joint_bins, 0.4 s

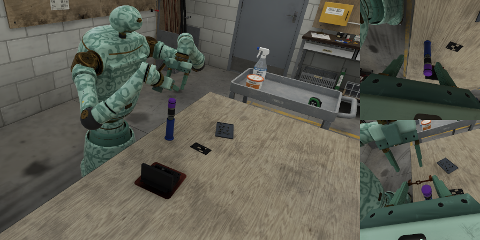R joints 72 36 -30 111 135 -101 5, 491 -84 285, 0 84 -54, 100 1 1, 63. L joints 92 19 -52 110 141 -134 47, 452 17 252, 1 -34 -94, 100 1 0, 80. Torso joints 208. Base. Camera 1113 -1050 784, -43 75 -50, 84 54 9

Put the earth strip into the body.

172 142 98 81 162 67 127 137 134 130 128 127 133 128 128 185 128 128 128 128
